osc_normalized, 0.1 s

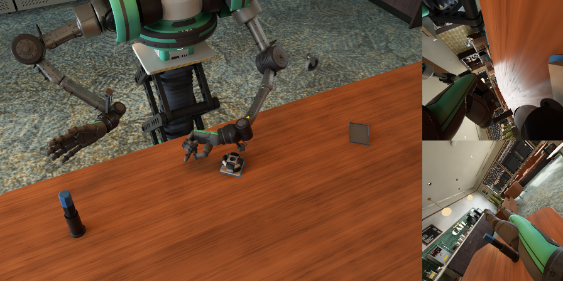R 375 -441 963, 98 -17 5, -17 -98 8, 49, tips 69 88 86, 34 146 93, 5 157 98, -23 148 93, -49 124 82. L 405 -134 818, 33 -88 -35, 94 33 5, 0, tips 21 -44 81, 18 -48 125, 7 -44 74, -10 -40 66, -23 -39 60. Base. Camera 1259 -472 1810, -64 32 -70, 44 90 2

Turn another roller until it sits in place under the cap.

[0.000, 0.000, 0.000, 0.000, 0.000, 0.000, 0.00, 0.000, 0.000, 0.000, 0.000, 0.000, 0.000, 0.000, 0.000, 0.000, 0.000, 0.000, 0.000, 0.000, 0.000, 0.000, 0.024, 0.036, 0.031, 0.000, 0.000, 0.000, 1.00, 0.000, 0.000, 0.000, 0.000, 0.000, 0.000, 0.000, 0.000, 0.000, 0.000, 0.000, 0.000, 0.000, 0.000, 0.000, 0.000, 0.000, 0.000]
